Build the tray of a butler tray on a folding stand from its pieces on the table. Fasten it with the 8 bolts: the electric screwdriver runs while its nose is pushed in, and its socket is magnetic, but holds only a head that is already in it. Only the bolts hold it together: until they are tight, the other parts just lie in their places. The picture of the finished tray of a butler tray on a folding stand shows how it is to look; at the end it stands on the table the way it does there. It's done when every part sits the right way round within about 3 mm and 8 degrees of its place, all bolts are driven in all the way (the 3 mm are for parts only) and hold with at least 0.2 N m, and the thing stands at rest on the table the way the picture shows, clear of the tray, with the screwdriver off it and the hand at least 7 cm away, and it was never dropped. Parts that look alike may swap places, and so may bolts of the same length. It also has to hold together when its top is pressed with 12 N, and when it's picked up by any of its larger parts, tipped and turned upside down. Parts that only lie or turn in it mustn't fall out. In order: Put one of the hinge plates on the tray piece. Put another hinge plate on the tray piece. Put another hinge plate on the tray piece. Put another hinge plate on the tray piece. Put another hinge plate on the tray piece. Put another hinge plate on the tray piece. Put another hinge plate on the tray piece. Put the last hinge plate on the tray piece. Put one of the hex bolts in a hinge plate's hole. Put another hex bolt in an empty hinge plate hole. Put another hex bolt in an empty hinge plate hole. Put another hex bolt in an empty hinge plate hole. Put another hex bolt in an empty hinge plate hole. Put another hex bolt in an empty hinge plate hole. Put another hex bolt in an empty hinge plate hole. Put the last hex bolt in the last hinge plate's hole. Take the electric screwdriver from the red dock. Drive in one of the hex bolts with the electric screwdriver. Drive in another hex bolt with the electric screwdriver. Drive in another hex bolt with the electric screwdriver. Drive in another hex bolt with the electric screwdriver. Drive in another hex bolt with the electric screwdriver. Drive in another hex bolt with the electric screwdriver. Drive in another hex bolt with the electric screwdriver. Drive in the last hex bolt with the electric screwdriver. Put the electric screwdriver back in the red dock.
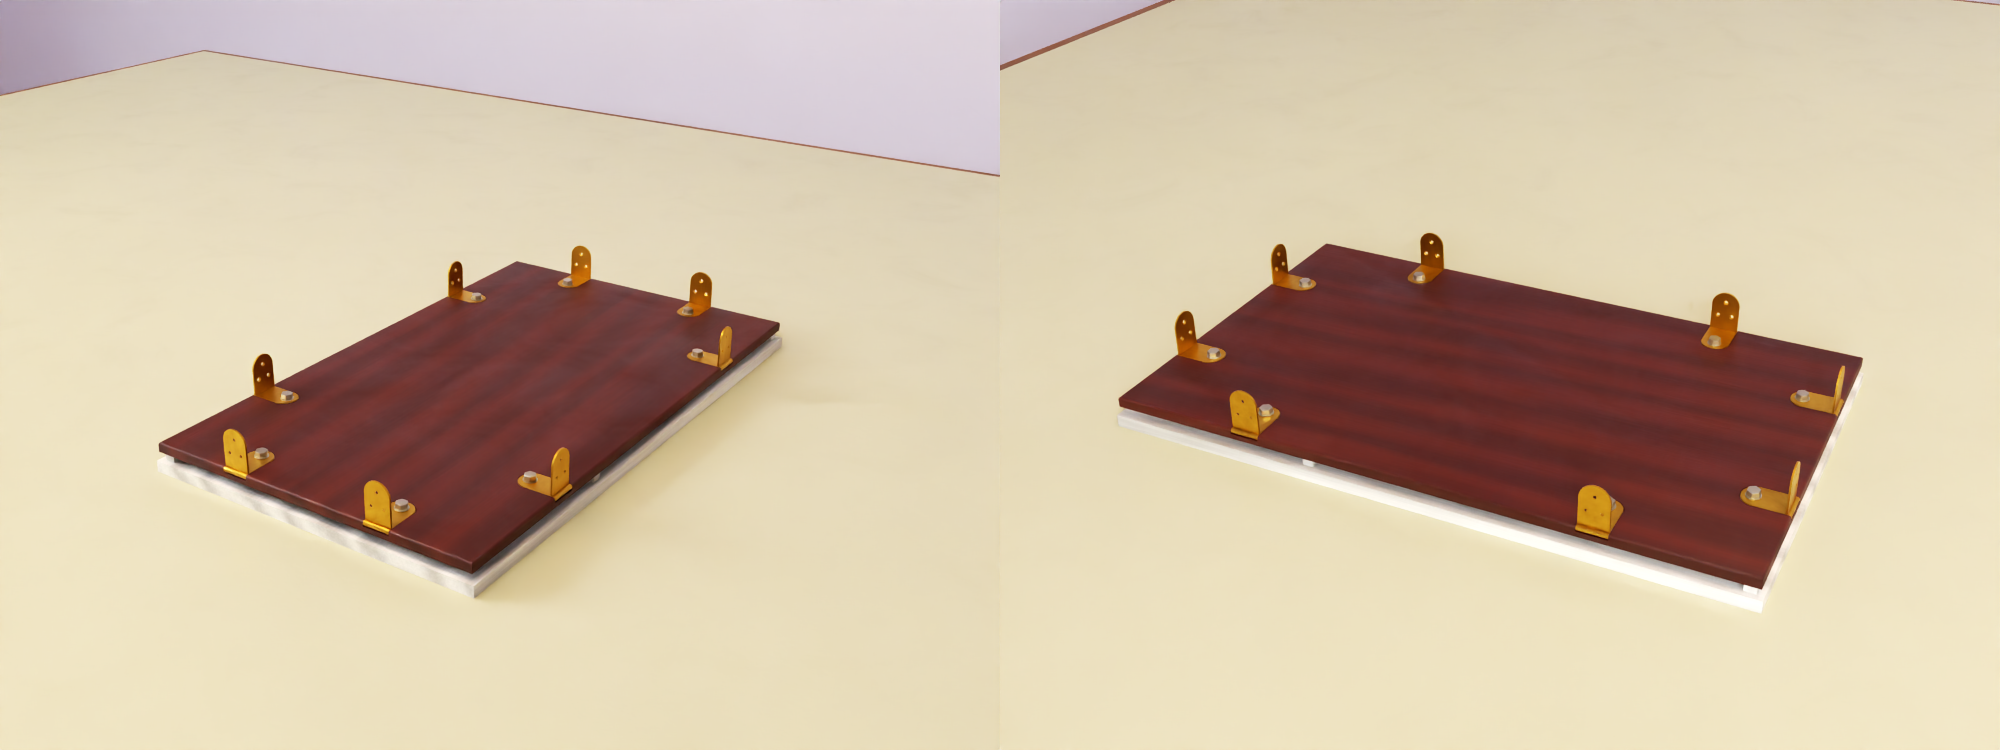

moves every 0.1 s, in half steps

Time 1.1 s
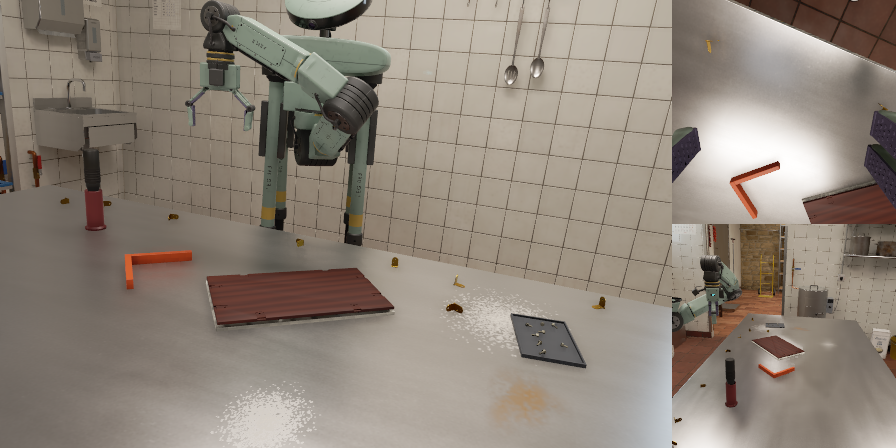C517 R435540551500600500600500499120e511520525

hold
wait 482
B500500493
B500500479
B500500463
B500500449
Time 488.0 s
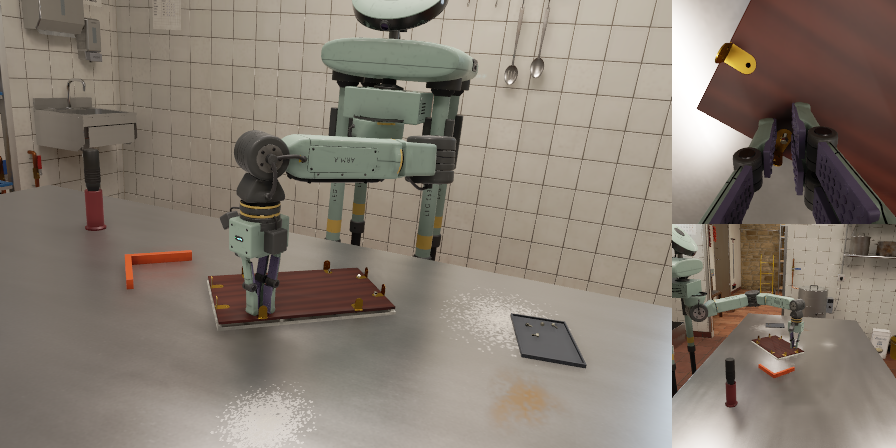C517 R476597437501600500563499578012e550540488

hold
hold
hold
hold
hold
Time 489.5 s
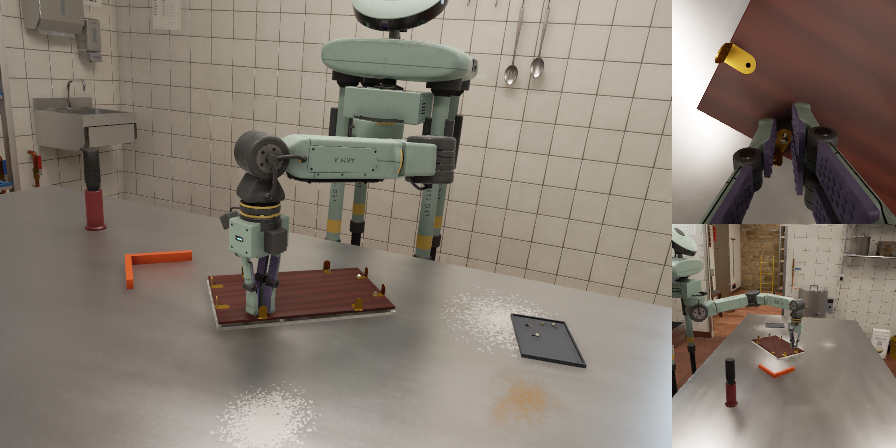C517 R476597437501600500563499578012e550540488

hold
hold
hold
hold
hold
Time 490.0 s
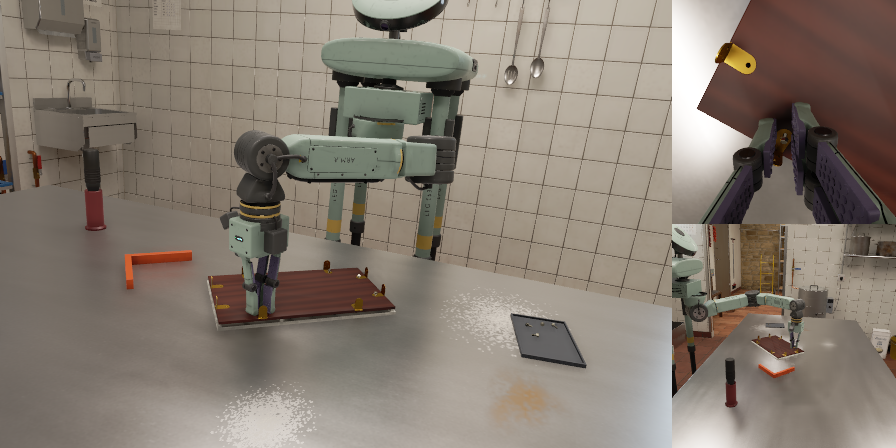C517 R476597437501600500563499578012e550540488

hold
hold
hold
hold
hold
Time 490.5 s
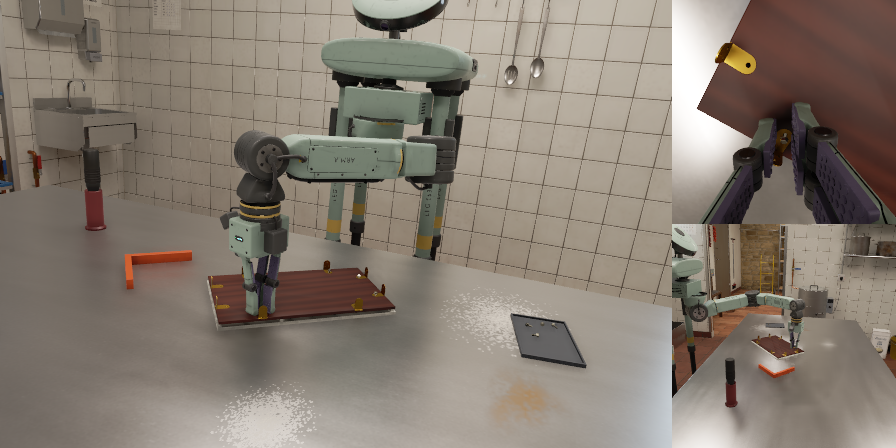C517 R476597437501600500563499578012e550540488

hold
hold
hold
hold
hold
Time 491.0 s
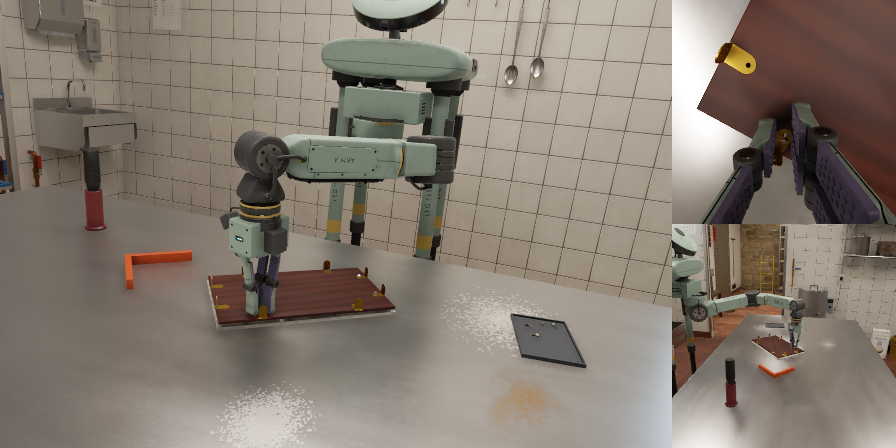C517 R476597437501600500563499578012e550540488

hold
hold
hold
hold
hold
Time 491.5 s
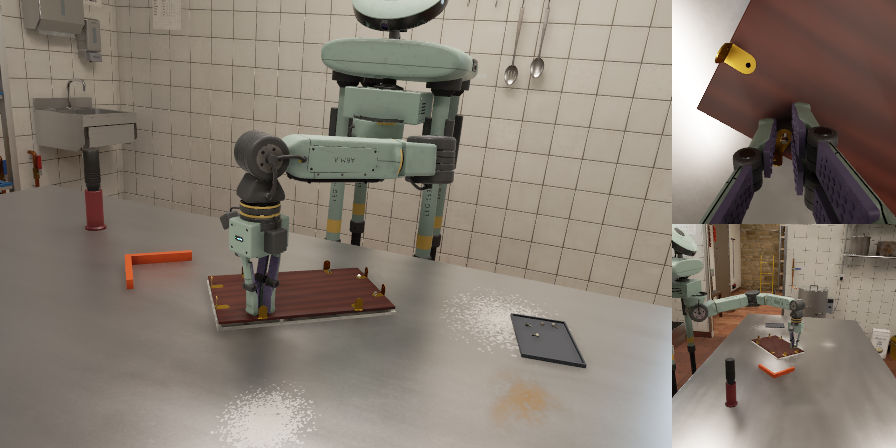C517 R476597437501600500563499578012e550540488

hold
hold
hold
hold
hold
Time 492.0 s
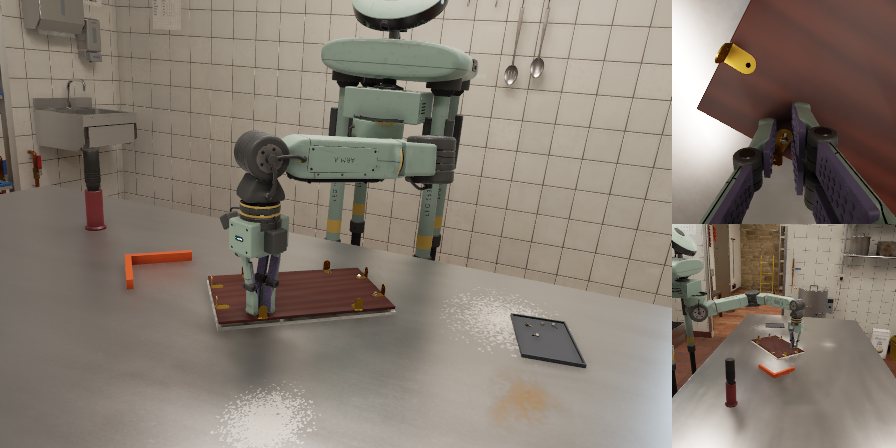C517 R476597437501600500563499578012e550540488

hold
hold
hold
hold
hold
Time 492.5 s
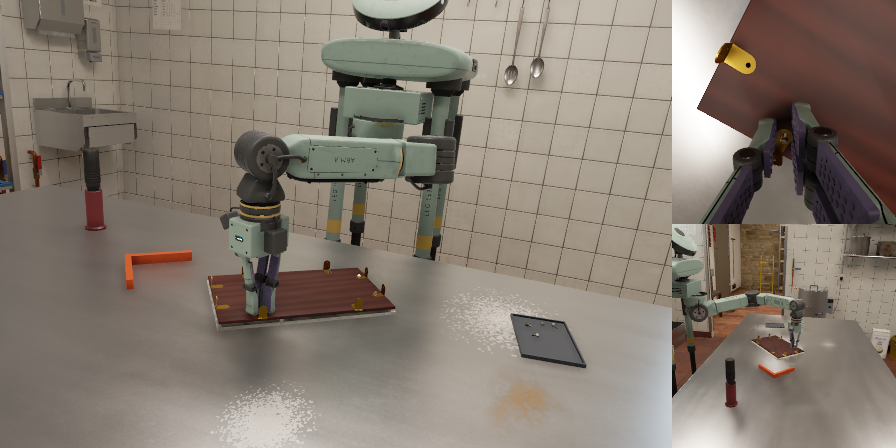C517 R476597437501600500563499578012e550540488

hold
hold
hold
hold
hold
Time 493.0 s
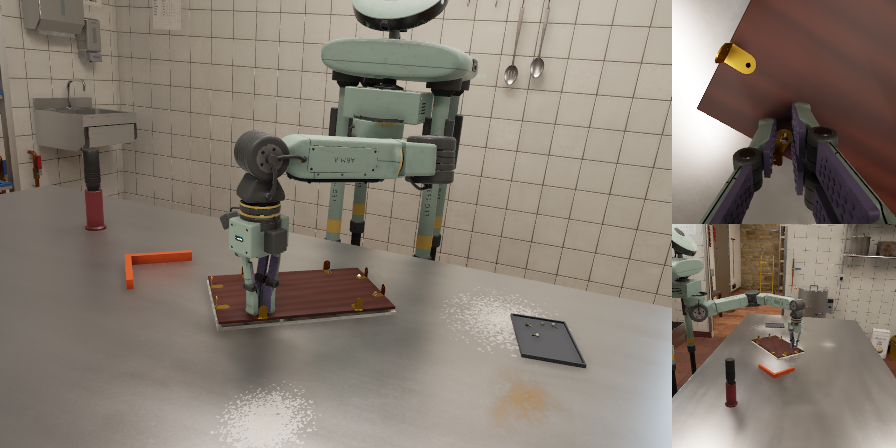C517 R476597437501600500563499578012e550540488

hold
hold
hold
hold
R501498502
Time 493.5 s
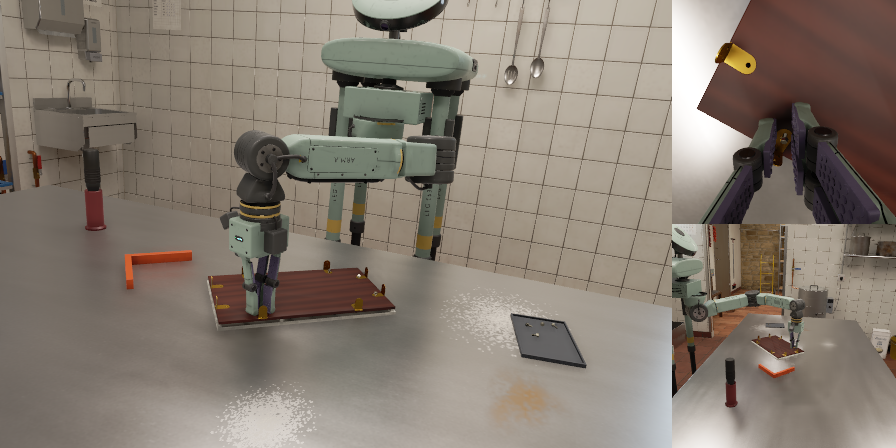C517 R476597437501600500563499578012e550540488

hold
R503500501
R503502503
hold
R501500502
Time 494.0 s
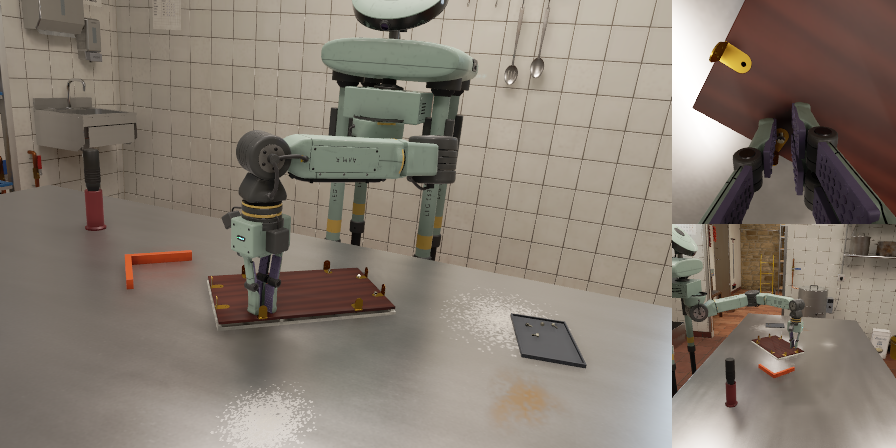C517 R477597437501600500563499578012e551540488

hold
hold
hold
hold
hold
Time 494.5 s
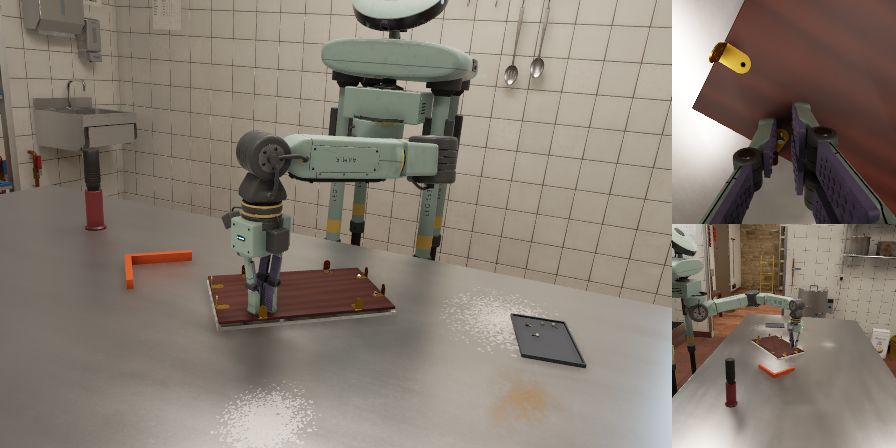C517 R477597437501600500563499578012e551540488

hold
hold
hold
hold
hold
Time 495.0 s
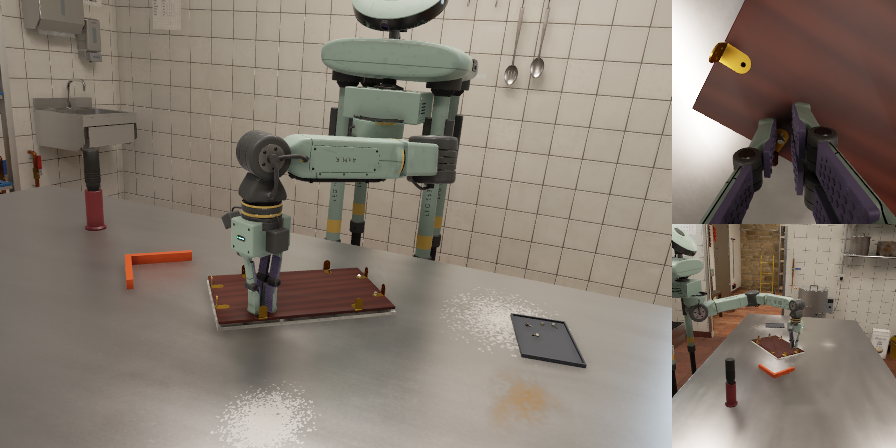C517 R477597437501600500563499578012e551540488

hold
hold
hold
hold
hold
hold
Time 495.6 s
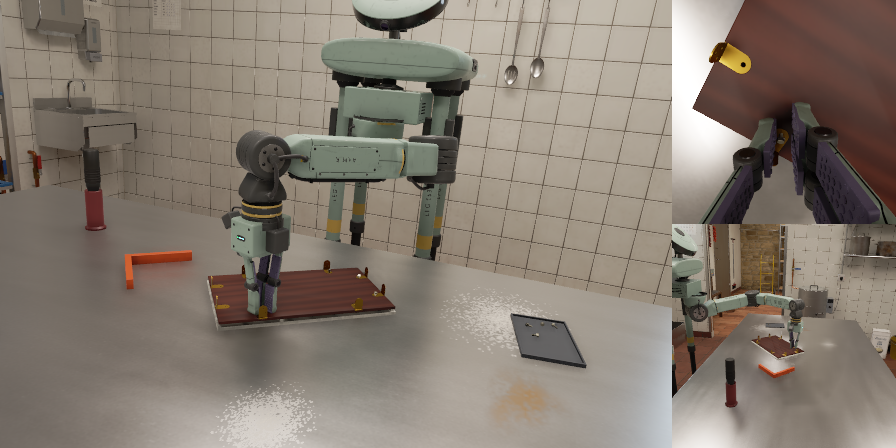C517 R477597437501600500563499578012e551540488

hold
hold
hold
hold
hold
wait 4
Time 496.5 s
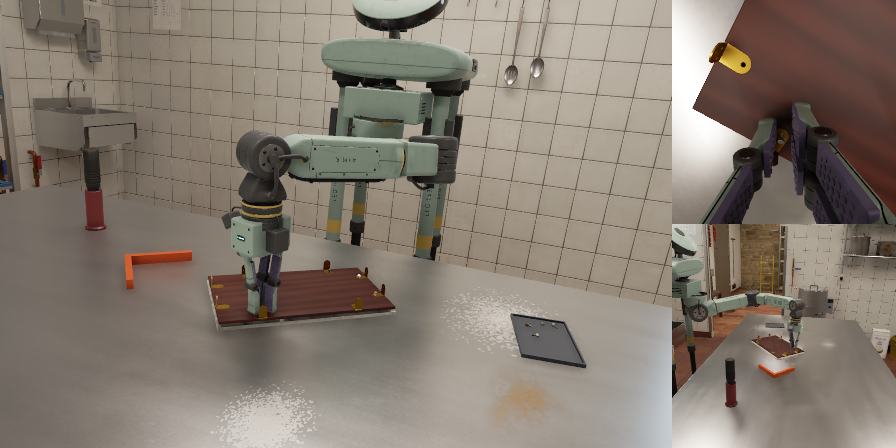C517 R477597437501600500563499578012e551540488

hold
hold
hold
hold
hold
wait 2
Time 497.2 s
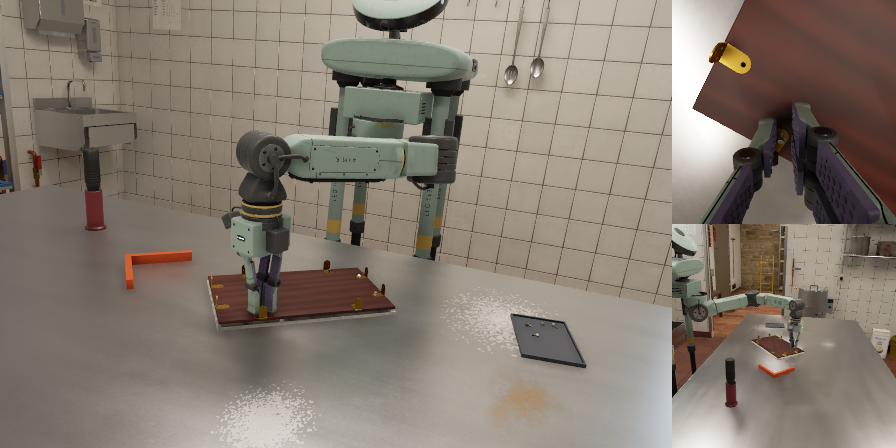C517 R477597437501600500563499578012e551540488

hold
hold
hold
hold
hold
hold
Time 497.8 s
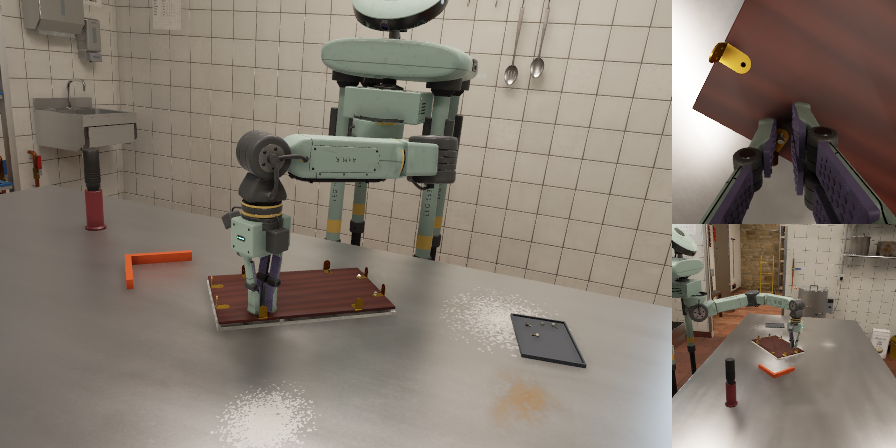C517 R477597437501600500563499578012e551540488

hold
hold
hold
hold
hold
hold
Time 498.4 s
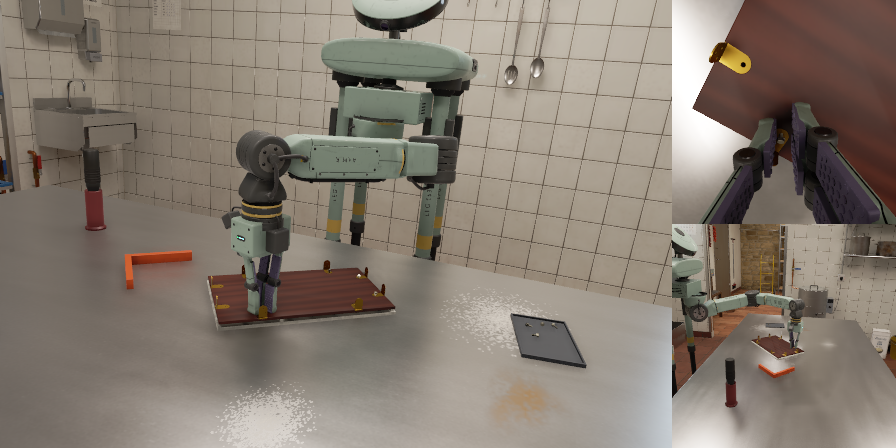C517 R477597437501600500563499578012e551540488

hold
hold
hold
hold
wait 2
R498498501
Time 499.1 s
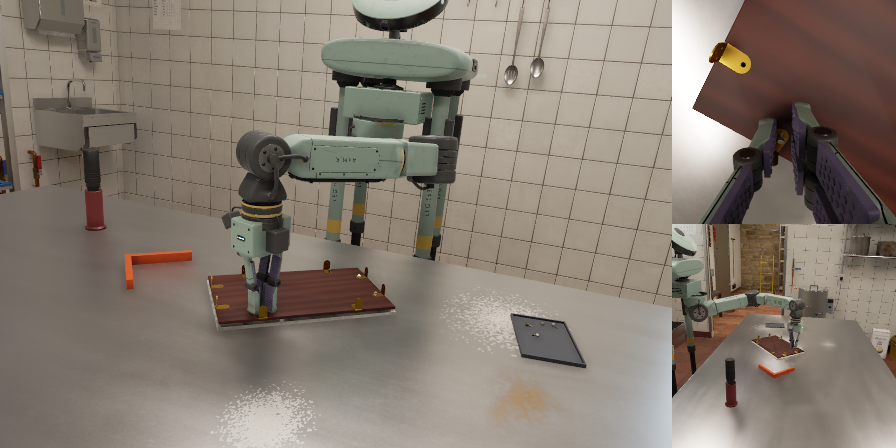C517 R477597437501600500563499578012e551540488

hold
R501496502
hold
R503498501
R501500502
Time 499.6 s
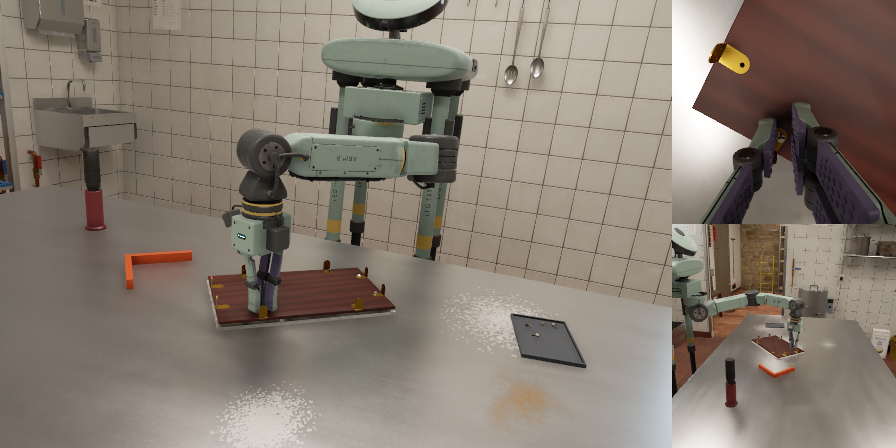C517 R477596438501600500563499578012e551540488

hold
hold
hold
hold
hold
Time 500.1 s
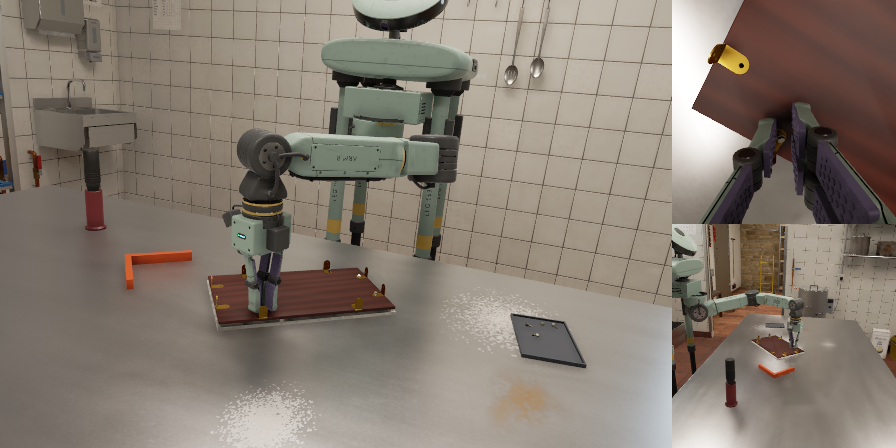C517 R477596438501600500563499578012e551540488

hold
hold
hold
hold
hold
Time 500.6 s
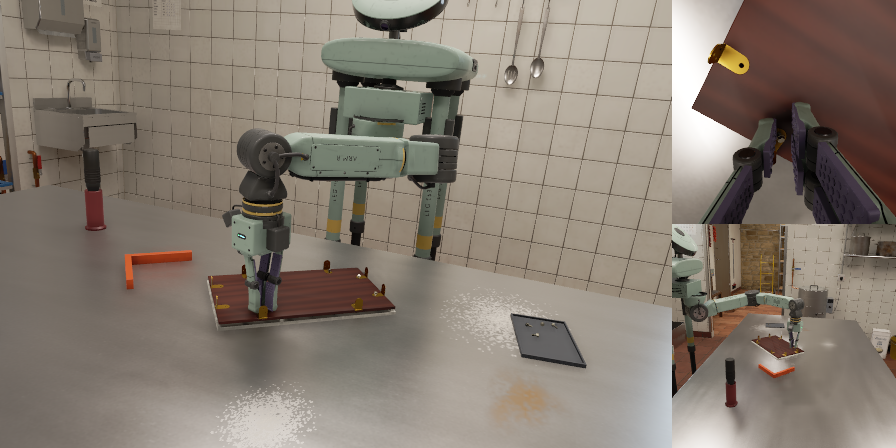C517 R477596438501600500563499578012e551540488

hold
hold
hold
hold
hold
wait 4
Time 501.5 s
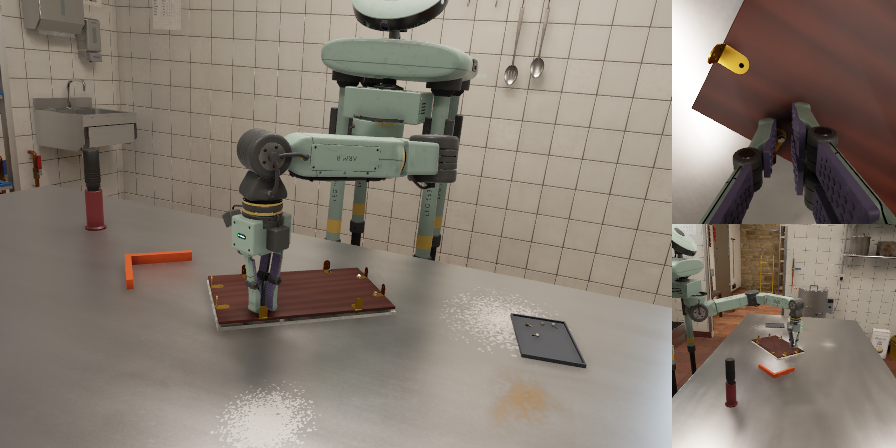C517 R477596438501600500563499578012e551540488

hold
hold
hold
hold
hold
hold
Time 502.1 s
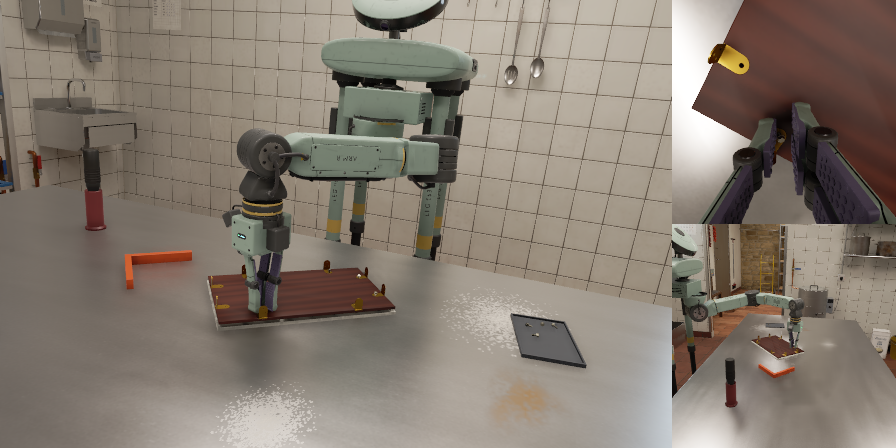C517 R477596438501600500563499578012e551540488

hold
hold
hold
hold
hold
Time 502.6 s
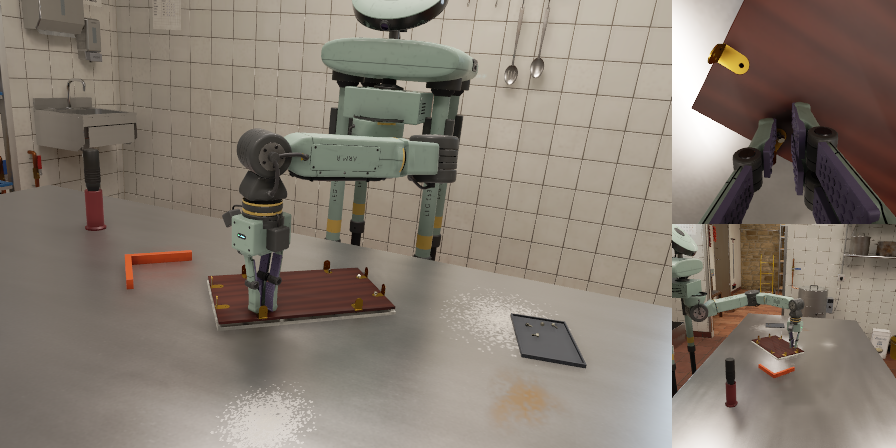C517 R477596438501600500563499578012e551540488

hold
hold
hold
hold
hold
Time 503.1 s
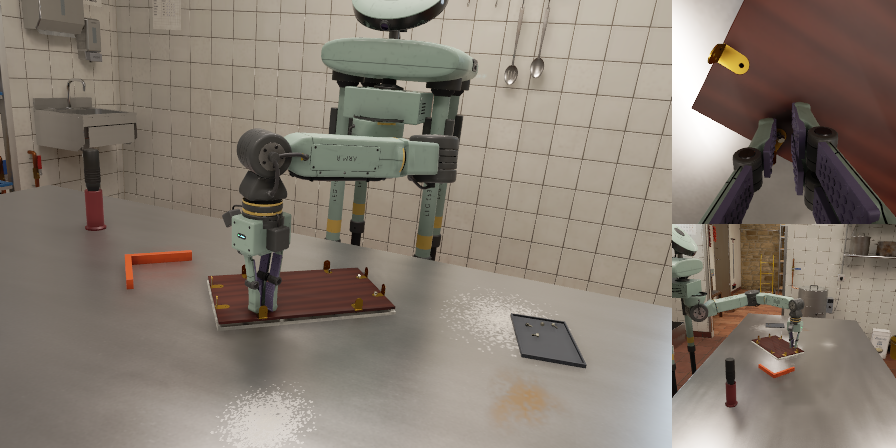C517 R477596438501600500563499578012e551540488

hold
hold
hold
hold
hold
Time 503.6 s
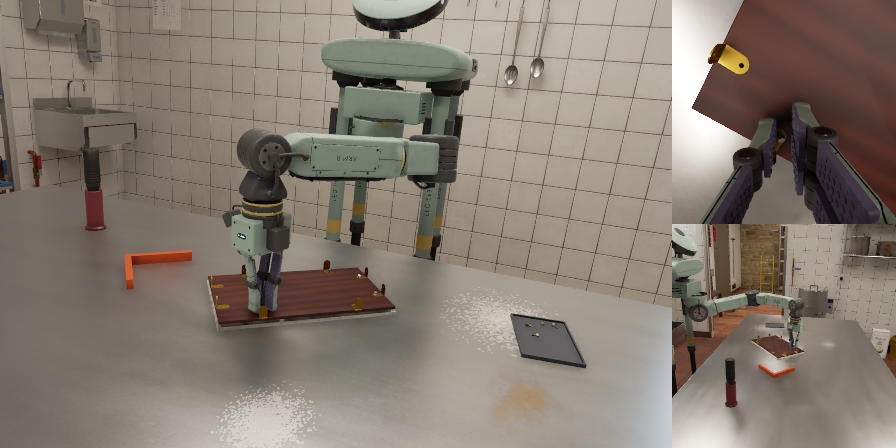C517 R477596438501600500563499578012e551540488

hold
hold
hold
hold
hold
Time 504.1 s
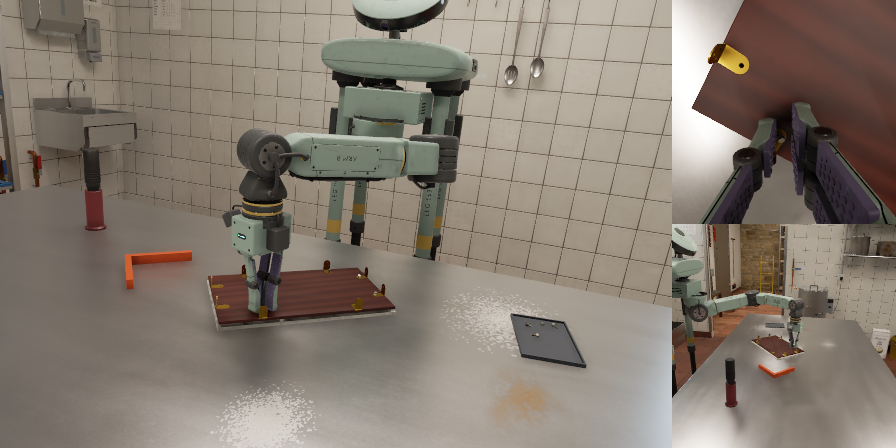C517 R477596438501600500563499578012e551540488

hold
hold
hold
hold
hold
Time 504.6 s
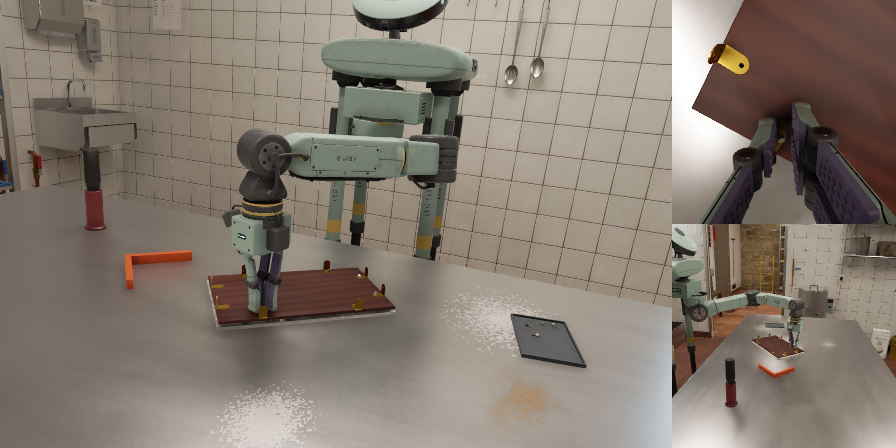C517 R477596438501600500563499578012e551540488

hold
hold
hold
hold
hold
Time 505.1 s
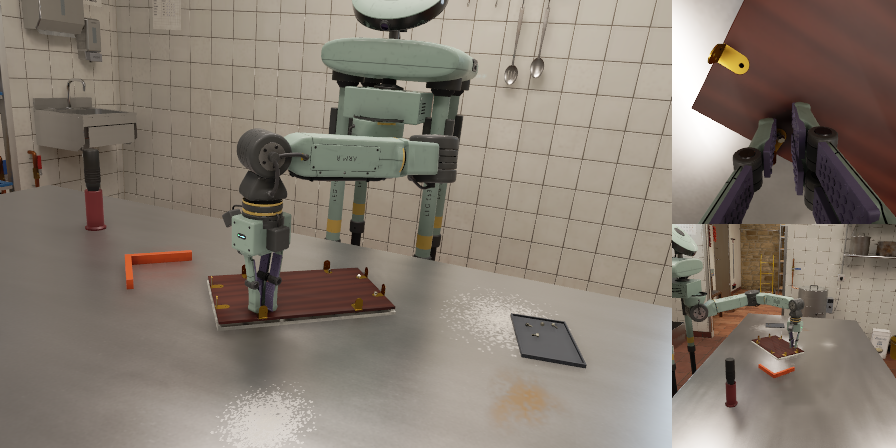C517 R477596438501600500563499578012e551540488

hold
hold
R500496500
R497488499
R498474496
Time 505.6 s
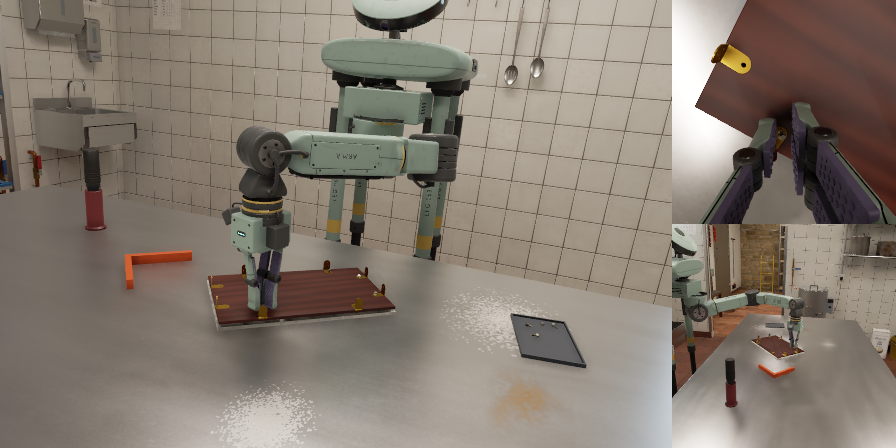C517 R477595438501600500563499578012e551539488

R505458498
R523452498
R556456499500498500500
R585466499500496500500
R598482500500494500500
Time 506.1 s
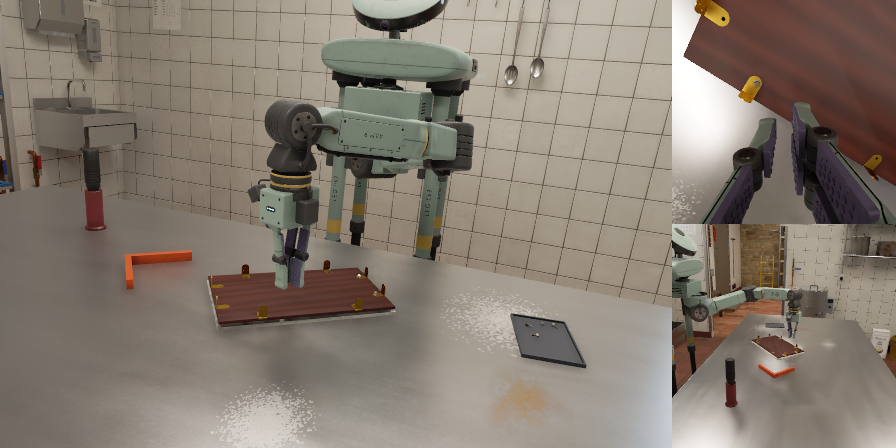C517 R490584437501600500561500579012e559534491

R600492499500494500500
R603496500502494499500
R603498500502496499503
R607500498500496500503
R606502496500496500503
